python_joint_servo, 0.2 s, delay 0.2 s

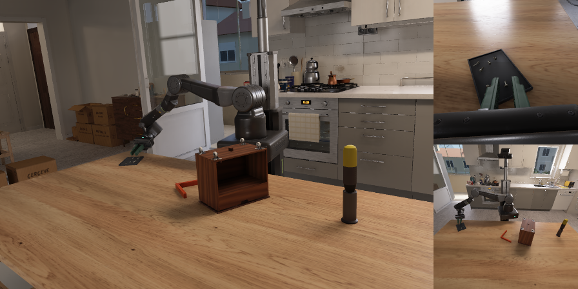R joints 101 87 30 63 90 60, 96 -676 31, 92 1 -40, 1 -100 0, 20. Torso joints 495. Base. Camera 1608 633 503, -86 -45 -23, -45 89 -7
arm.servo_j([1.768, 1.523, 0.529, 1.108, 1.563, 1.045])
arm.gripper.move(0.020)
torso.move(0.495)
base.move(0.000, 0.000, 0.000)

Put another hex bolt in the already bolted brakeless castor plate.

arm.servo_j([1.759, 1.534, 0.509, 1.100, 1.581, 1.047])
arm.gripper.move(0.015)
